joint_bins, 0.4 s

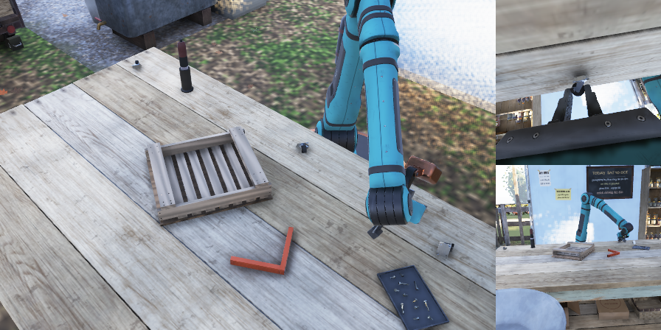R joints -43 8 117 28 97 -151, 336 399 39, -76 -7 -65, 10 -99 -2, 23. Base. Camera 1161 638 889, -52 -52 -68, -70 72 -1

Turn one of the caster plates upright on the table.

130 132 127 129 129 127 48 128 128 128
